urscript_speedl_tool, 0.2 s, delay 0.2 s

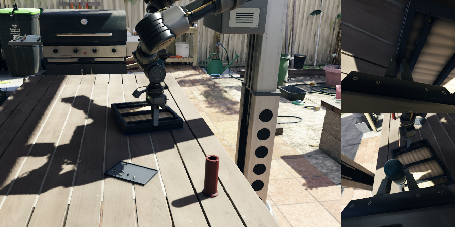R -51 348 1545, 21 63 -75, -96 0 -27, 36. L -57 499 1273, 1 100 0, -35 0 94, 13. Base. Camera 543, 1 34 94, 100 -2 0

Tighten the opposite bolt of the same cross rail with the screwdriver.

speedl(in_tool([0.000, 0.000, 0.000, -0.01, -0.01, 0.02]), a=5) # right
rq_move(254) # right
speedl(in_tool([0.000, 0.000, 0.000, 0.00, 0.00, 0.00]), a=5) # left
rq_move(255) # left
set_base([0.000, 0.000, 0.00])
